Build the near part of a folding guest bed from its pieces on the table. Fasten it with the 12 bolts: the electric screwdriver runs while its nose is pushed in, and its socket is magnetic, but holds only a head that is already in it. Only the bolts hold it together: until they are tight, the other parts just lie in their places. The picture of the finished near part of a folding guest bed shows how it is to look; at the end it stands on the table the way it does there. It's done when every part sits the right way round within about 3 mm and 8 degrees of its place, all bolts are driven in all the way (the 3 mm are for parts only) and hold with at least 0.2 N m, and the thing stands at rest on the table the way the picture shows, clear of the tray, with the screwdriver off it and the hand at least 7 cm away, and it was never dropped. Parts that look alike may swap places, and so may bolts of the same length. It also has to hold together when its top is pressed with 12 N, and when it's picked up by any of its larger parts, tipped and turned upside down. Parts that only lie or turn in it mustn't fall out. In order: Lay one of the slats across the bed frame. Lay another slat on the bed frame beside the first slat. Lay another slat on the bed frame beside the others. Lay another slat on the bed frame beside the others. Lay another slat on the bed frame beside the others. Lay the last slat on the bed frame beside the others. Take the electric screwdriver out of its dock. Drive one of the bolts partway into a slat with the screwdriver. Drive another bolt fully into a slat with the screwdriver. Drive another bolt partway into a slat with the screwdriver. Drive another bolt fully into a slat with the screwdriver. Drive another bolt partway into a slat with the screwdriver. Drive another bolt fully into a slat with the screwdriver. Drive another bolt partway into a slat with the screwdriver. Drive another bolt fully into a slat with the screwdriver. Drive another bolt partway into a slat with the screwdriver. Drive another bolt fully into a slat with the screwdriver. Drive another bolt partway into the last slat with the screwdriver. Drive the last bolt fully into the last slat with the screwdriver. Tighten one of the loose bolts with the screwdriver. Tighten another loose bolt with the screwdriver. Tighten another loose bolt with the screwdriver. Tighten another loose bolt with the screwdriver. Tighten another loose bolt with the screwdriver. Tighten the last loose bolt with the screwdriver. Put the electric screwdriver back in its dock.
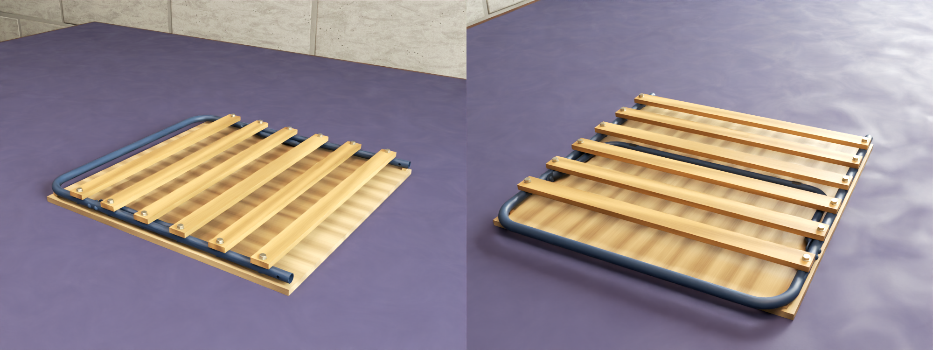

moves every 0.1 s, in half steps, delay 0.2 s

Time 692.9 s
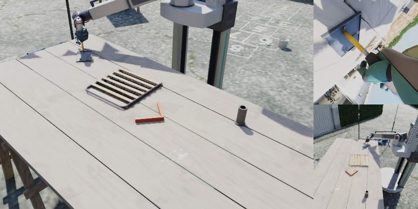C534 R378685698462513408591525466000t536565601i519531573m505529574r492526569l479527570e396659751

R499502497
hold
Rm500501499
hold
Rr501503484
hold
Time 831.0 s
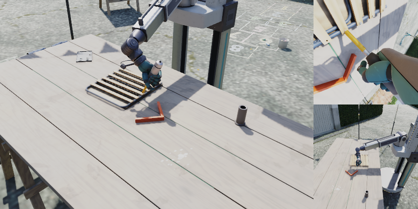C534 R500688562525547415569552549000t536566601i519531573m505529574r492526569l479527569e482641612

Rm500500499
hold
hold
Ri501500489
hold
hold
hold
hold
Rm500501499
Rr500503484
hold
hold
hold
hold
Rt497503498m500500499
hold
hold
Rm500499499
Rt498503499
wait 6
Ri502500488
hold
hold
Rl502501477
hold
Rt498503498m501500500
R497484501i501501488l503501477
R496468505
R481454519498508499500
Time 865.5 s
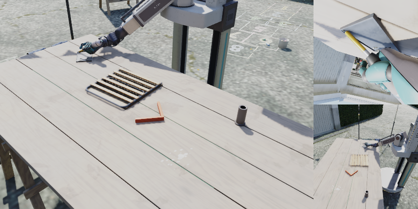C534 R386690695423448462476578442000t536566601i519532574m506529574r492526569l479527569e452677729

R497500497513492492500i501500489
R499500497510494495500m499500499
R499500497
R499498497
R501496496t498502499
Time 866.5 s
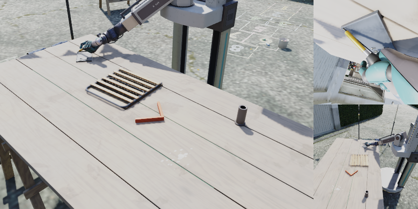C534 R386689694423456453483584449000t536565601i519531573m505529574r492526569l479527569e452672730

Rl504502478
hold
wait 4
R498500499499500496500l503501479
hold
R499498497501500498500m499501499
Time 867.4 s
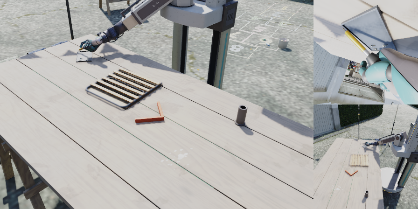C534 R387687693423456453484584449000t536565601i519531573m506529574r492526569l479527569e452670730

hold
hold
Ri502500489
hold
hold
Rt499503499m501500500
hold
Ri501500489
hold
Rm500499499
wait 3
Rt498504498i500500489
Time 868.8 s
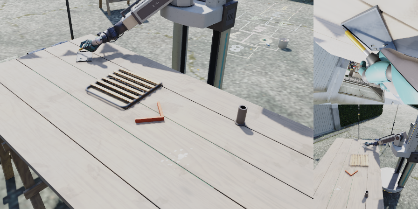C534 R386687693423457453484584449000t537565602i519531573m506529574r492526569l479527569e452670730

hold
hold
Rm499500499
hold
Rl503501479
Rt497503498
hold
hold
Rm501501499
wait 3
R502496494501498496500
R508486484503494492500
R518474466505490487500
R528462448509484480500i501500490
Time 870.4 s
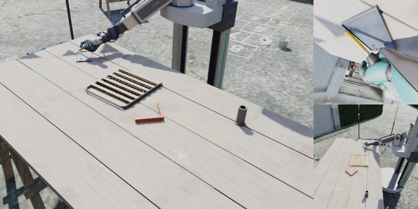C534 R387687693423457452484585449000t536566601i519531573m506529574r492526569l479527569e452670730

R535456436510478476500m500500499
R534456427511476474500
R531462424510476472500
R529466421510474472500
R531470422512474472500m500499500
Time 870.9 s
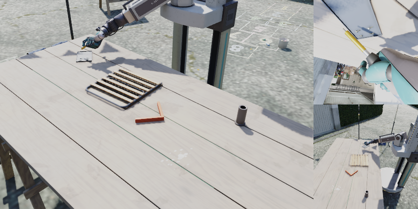C534 R394679679426473439506589454000t536566601i519531574m506529574r492526569l479527569e454654723

R536472421512474472500
R544474422512474472500
R551480425512472472500
R553484425512472472500t498502499l503502479
R551488425510474472500
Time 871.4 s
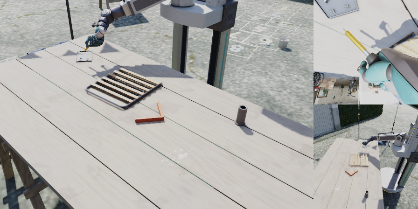C534 R404672658438496422536587467000t536566601i519531574m506528574r492526569l479527569e451640711

R546492423510474472500
R542494421512472472500
R540498421512472472500i502500490
R539500423512474472500
R539504423512474472500
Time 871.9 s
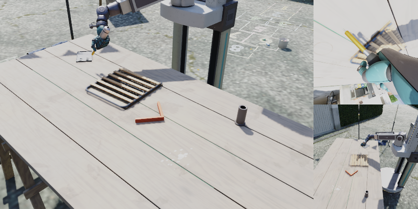C534 R418671639458517411561578486000t536565602i519531573m506528574r492526569l479527569e447632695

R539506423510472472500m500501500
R540510421510472470500
R540516421512474470500
R536520426511476474500i501500490m500500499
R532526439507478479500
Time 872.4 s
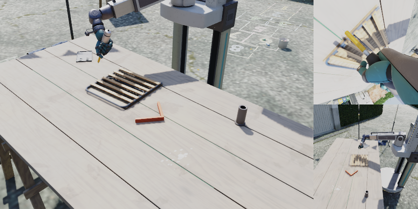C534 R430673618486532406579561509000t536565602i519531574m506529575r492526569l479527569e439632674

R523528459505484485500
R512528479503492491500t499503499
R503524492
R500518500
R499510502
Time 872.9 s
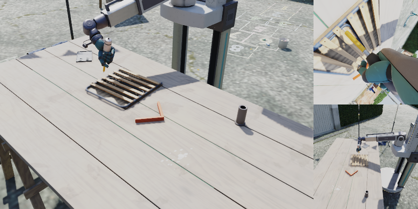C534 R438680605505539408585547525000t536565602i519531574m506529574r492526569l479527569e434638658

hold
R498498499502500501500i500500490m499500499l503502478
R498498499
hold
R499498502502500501500t498503498
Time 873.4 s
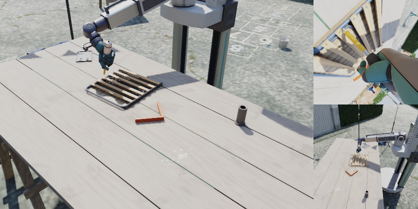C534 R438682605506538408585547525000t537565602i519531574m505529574r492526569l479527569e433641657

Rm500499499
hold
Rt498503498
Rm501500499
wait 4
Ri501500490
hold
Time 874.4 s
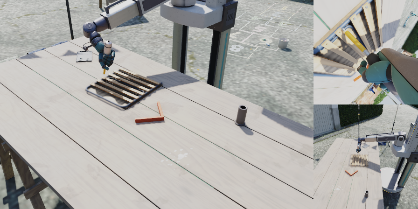C534 R438682605506539408585547525000t536566601i519531573m506529574r492526569l479527569e433641657

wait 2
Rt497503499
hold
Rm500501499
hold
R499500497502500501500
R498500493
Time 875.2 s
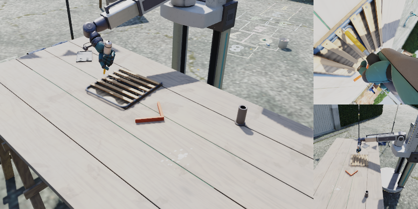C534 R438682605506539408585547525000t536565602i519531574m506529574r492526569l479527569e433641657

R498502489
R496502488502500501500
R497504490
R497504497m500500499
R498506499
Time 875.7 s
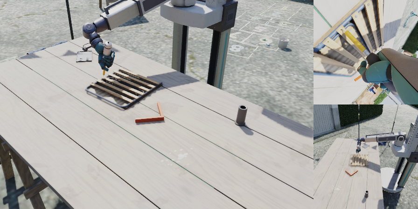C534 R438683603505539408585547525000t536565602i519531574m506529574r492526569l479527569e433641655

R500502500
Rt498503499
R500498500m499499500
R498500499
R499500497
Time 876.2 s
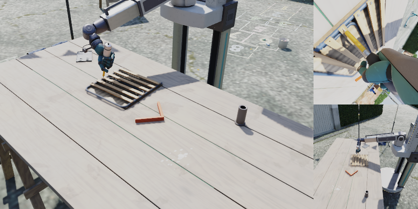C534 R438684602505539408584547525000t536565602i519531574m506529574r492526569l479527569e433642654

Rm500500499
R497498501499500497500
R496496505497500497500
R495494507494500494500m501500499
R494490511491500490500
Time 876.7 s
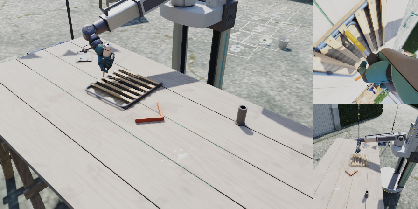C534 R437685602506538408585547525000t536565602i519531574m505529574r492526569l479527569e433643654

R490490511489500488500
R487490513487500487500t499503498
R485492512487500487500
R485492512488500485500
R487492514488500485500t498503498
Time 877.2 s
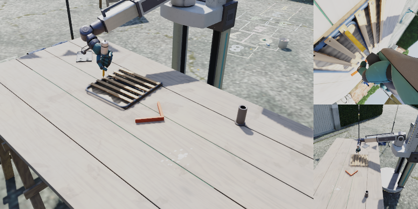C534 R435682604509528404589541520000t536565602i519531574m506529574r492526569l479527569e429646659

R486492516487500487500
R487492514487500487500
R487494513489500490500
hold
R497498501499498497500m500501499
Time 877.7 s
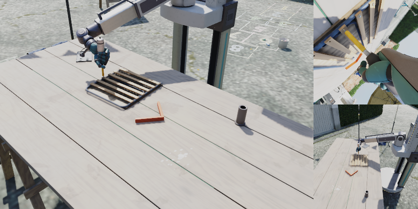C534 R432680608511515402593532515000t536565601i519531574m506529574r492526569l479527569e423652664

R500498500
R499498502502500501500
hold
hold
hold
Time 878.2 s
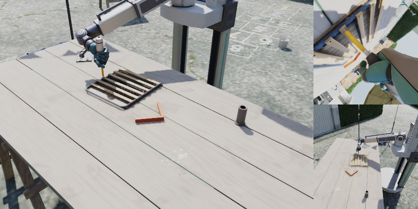C534 R431680608512512401594531515000t536565601i519531574m506529574r492526569l479527569e421653665

R501498503
R503500503m499500499
R502502505
R501504503
R500504500m500499500
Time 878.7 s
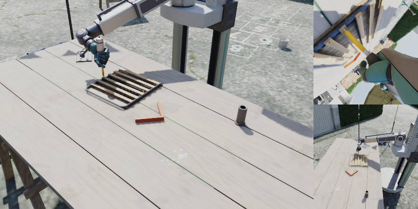C534 R432680609512512401594531515000t536565601i519531574m505529574r492526569l479527569e422653666

R501502503
R502502505
R501502503
R497500497m501500499
R496500494
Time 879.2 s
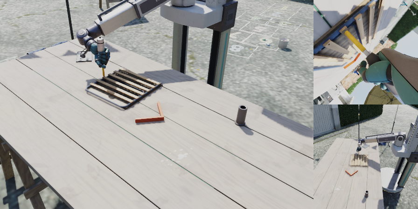C534 R433680610512513401594531515000t536565601i519531574m505528574r492526569l479527569e422654666

R494500494
R497500497
R499500502
R502500505
R502500505
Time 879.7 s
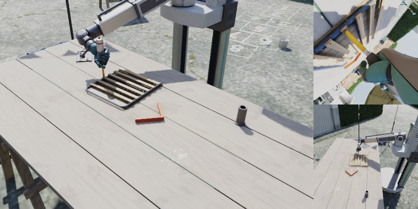C534 R432681609512513402594531515000t536565601i519531574m506528574r492526569l479527569e422654666

R501500503r499503485
R498500499m500501499
R495502496t497503499
R495500496
hold
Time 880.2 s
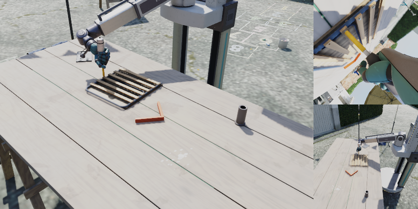C534 R432681609512513402594531515000t536565601i519531574m506529574r491526569l479527569e422654666

R500500500
R501500503m499500499
R501500504
R499500502r500503485
R498500499
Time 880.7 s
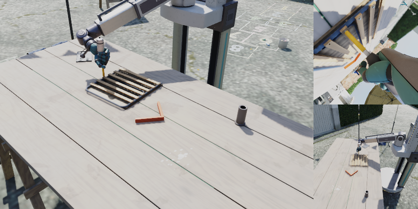C534 R432681609512513402594531515000t536565602i519531574m505529574r491526569l479527569e422654666

hold
Ri501501489
Rm501499499
Rt498503498
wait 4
Ri502500489m500500499
hold
Rr500503484
hold
R498502499t499502499
hold
R498504499
Ri501501489m500501499
hold
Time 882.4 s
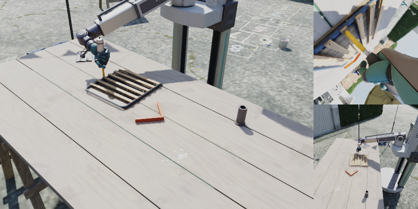C534 R432681609512513402594531515000t537565601i520531574m506528574r492526569l479527569e422654666

R501502498
R501504498
hold
Ri500501489
Rm499500499
R498504499t498503499
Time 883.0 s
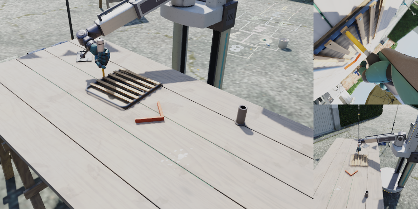C534 R432681609512514402594531515000t537565601i519531574m506529574r492526569l479527569e422654666

hold
hold
hold
R500504500
Rm501499499
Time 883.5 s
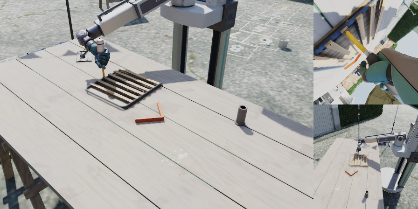C534 R432681609512514402594531516000t536565602i519532574m505529574r492526569l479527569e422654665

R498504499i501500489
R498504499
Rt498503498
hold
hold
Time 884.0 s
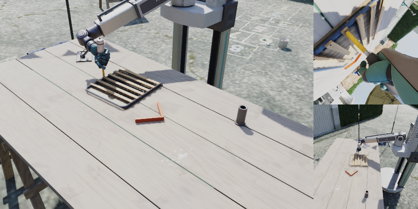C534 R432682609512514402594531516000t536565602i519531574m506528574r492526569l479527569e422654665

R498504499
hold
hold
R500504500r501503485
hold
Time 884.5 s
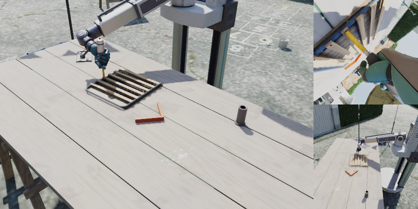C534 R432682609512514402594531516000t536565601i519531574m506528574r492526569l479527569e422655665

hold
Rm500501500
Rt497503499r500503485
hold
hold
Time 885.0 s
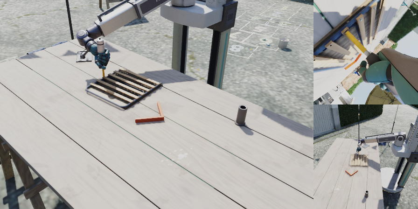C534 R432682609512514402594531516000t536565601i519531574m506529574r492526569l479527569e422655665

hold
hold
R498504499
Rm500500499
hold
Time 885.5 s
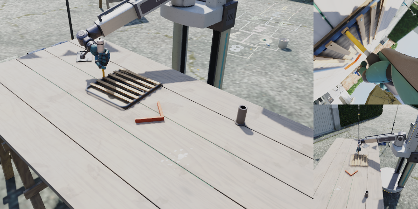C534 R432682609512514402594531516000t536565602i519531574m506529574r492526569l479527569e422655665

Rr499503485
R498504499i502500489
Rt498503498m499499499
R500504500
hold
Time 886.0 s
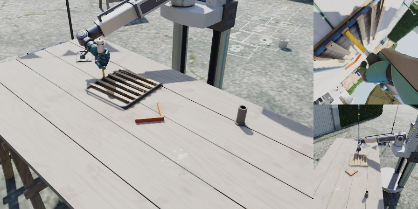C534 R432682609512514402594531516000t536565602i519531574m506529574r491526569l479527569e422655665

R498504499
R498504499
Ri501500489m501500499
Rt499503499r500503485
R498504499
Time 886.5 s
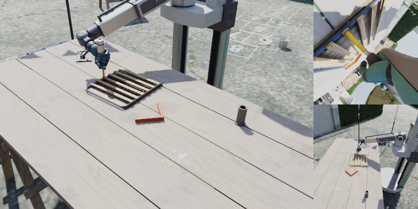C534 R432682609512514402594531516000t536565601i519531574m505528574r491526569l479527569e422655665

hold
hold
R500504500
R498506499m500501499
hold
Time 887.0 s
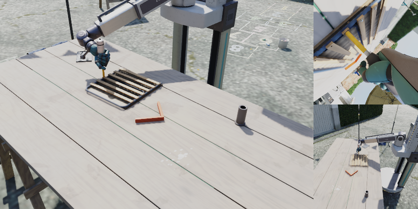C534 R432682609512514402594531516000t537565602i519531574m506529574r492526569l479527569e422655665

R498504499
hold
Rt498503498
hold
Rr501503484
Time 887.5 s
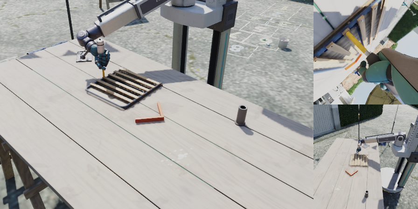C534 R432683609512514402594531516000t537565602i519531574m506529574r492526569l479527569e422655665

Rm500500498
Ri500501489
hold
Rr500503484
Rm500499499
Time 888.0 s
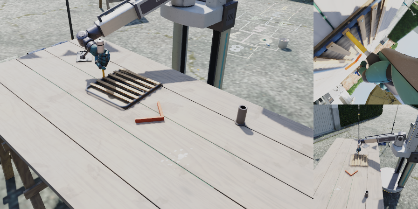C534 R432683609512514402594531516000t536565602i519532574m506529574r492526569l479527569e422655665

hold
Rt498503498
hold
Ri501500489
hold
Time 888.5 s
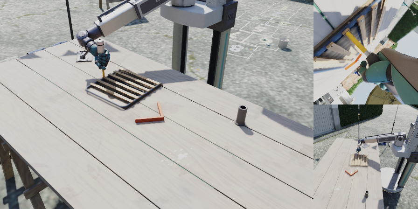C534 R432683609512514402594531516000t536565601i519532574m506528574r492526569l479527569e422655665

hold
Rt498503499
hold
R499500502m500500499
R499500502501500503500r499503484
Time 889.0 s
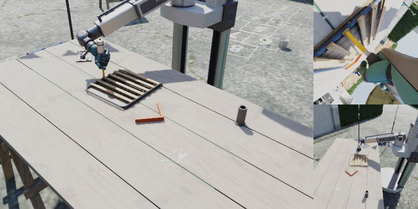C534 R432683609512514402594531516000t536565601i519531574m506528574r492526569l479527569e422655665

R506502496507500509500
R513506487516500516500l504502478
R516508484523500520500m500501498r500503484
R517508482524500521500
R517506482524500523500t498503499
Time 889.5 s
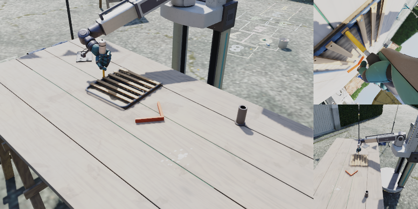C534 R434683607510522403591537518000t536565602i519531574m506529574r491526569l479527569e425652664

R516506484526500524500
R516506484526500524500
R513510486524500521500l503501478
R507506492516500514500
Rm500500499
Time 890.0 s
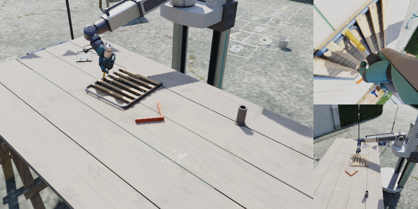C534 R438687603504543410582550527000t536565602i519531574m506529574r492526569l479527569e434643655

R500498500504500501500i502500489
hold
Rm500499499
Rt497503498
hold
